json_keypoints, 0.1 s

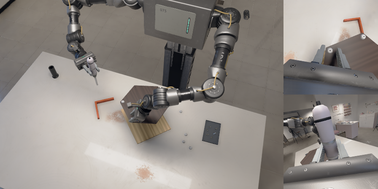R 492 -313 402, 49 87 0, 87 -49 1, 34. L 581 -60 224, 14 -51 -85, -96 -26 0, 35. Base. Camera 1138 277 1402, -50 -24 -83, -40 92 -3
{"right": {"points": [432.7, -417.1, 402.1, 468.4, -299.4, 401.8, 515.4, -326.1, 402.2]}, "left": {"points": [564.2, 0.9, 326.1, 554.7, -67.0, 223.9, 607.9, -52.5, 224.1]}, "base": [0.0, 0.0, 0.000]}

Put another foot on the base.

{"right": {"points": [432.5, -416.9, 403.0, 482.8, -307.5, 402.9, 500.2, -317.4, 403.0]}, "left": {"points": [561.7, 18.6, 353.8, 550.4, -50.0, 251.6, 607.4, -34.4, 252.0]}}
